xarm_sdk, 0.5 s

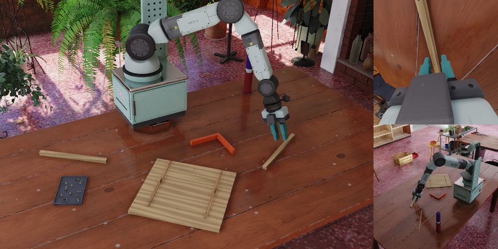R 402 391 41, 34 16 -93, -83 -41 -38, 29. Camera 1553 -698 1068, -73 42 -54, 48 88 2
arm.set_servo_cartesian([402.5, 391.1, 41.4, -157.9, -0.4, -63.9])
arm.set_gripper_position(258)

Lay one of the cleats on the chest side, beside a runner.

arm.set_servo_cartesian([436.3, 359.0, 31.3, -178.6, 0.0, -63.8])
arm.set_gripper_position(249)
